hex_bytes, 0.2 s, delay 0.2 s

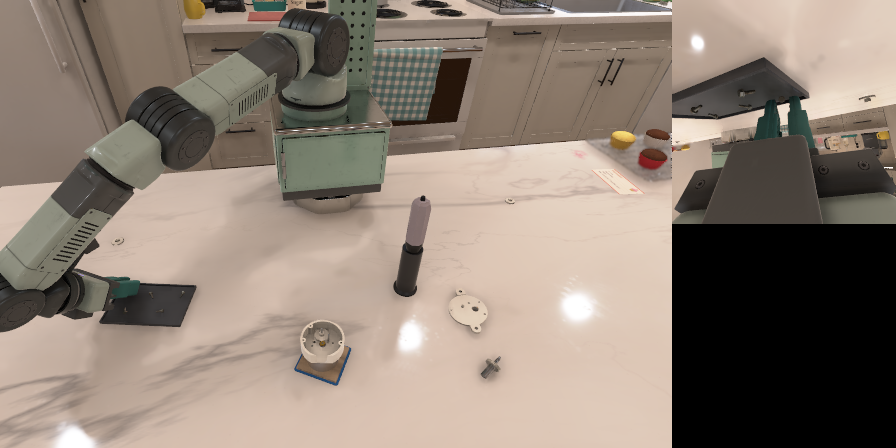R -393 573 499, 25 68 69, -94 0 34, 14. Camera 596, 1 63 77, 100 -2 0

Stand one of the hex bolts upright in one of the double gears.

807802808800800800FFF
